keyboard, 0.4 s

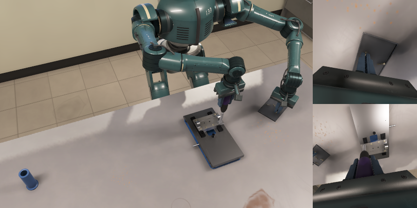R 286 895 800, -1 100 6, -93 1 -36, 35. L 597 1075 905, -1 100 0, -78 0 63, 3. Base. Camera 1091, 0 75 66, 100 0 0

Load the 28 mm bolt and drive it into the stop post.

R> a1 r9 s1 x35 L> r6 x3
